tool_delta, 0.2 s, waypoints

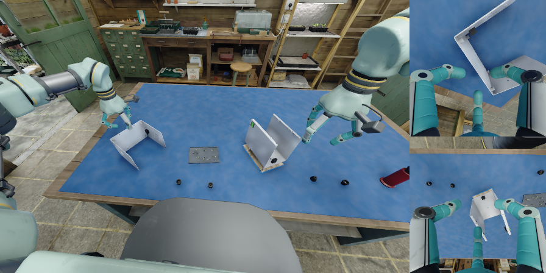R 332 302 289, 1 100 1, -83 0 57, 69, tips 0 -42 146, 37 22 146, -37 22 146. L -368 440 483, 0 100 0, 80 0 -60, 50, tips 0 33 134, 28 -16 134, -28 -16 134. Base. Head 5 47. Camera 580, 0 73 68, 100 0 0

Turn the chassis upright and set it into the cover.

R500499500500500500501t500500500i500500500m500500500 L500500540500500500501t500500501i500500500m500500500 B500501500
